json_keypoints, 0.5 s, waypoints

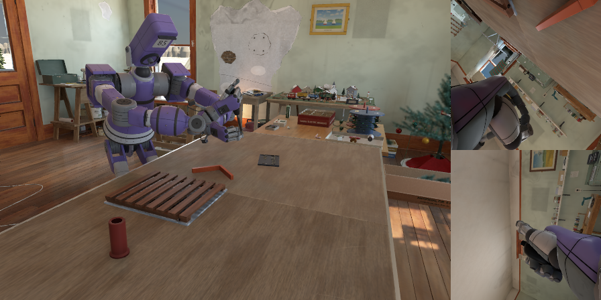R 604 200 1117, -35 73 58, 93 32 16, 0, tips 68 94 79, 21 35 77, 5 30 66, -11 31 65. L 626 225 929, 44 89 12, -89 42 19, 0, tips 18 -40 106, 19 -52 108, 7 -45 63, -10 -43 56. Base. Camera 1610 -568 1237, -78 56 -29, 57 82 2
{"right": {"points": [646.3, 111.7, 1047.2, 594.7, 196.3, 1115.6, 613.4, 202.7, 1118.8], "thumb": [67.9, 94.2, 79.2], "index": [20.9, 34.6, 77.5], "middle": [5.0, 30.4, 66.1], "ring": [-11.1, 30.8, 65.5]}, "left": {"points": [572.7, 118.3, 914.7, 616.6, 229.2, 931.2, 634.4, 220.9, 927.5], "thumb": [18.0, -39.9, 106.4], "index": [19.2, -51.5, 107.9], "middle": [6.5, -44.7, 62.7], "ring": [-10.4, -43.1, 55.5]}, "base": [0.0, 0.0, 0.000]}

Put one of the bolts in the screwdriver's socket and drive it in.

{"right": {"points": [646.0, 111.8, 1048.1, 594.3, 196.6, 1116.3, 613.0, 203.0, 1119.5], "thumb": [63.7, 96.0, 79.3], "index": [21.1, 34.3, 73.2], "middle": [5.0, 31.8, 62.4], "ring": [-11.1, 31.3, 63.8]}, "left": {"points": [574.6, 118.1, 917.2, 621.2, 227.9, 933.7, 638.8, 219.2, 929.9], "thumb": [19.1, -54.9, 96.4], "index": [22.2, -37.3, 97.7], "ring": [-10.3, -42.5, 56.1]}, "base": [0.0, -0.1, 0.000]}
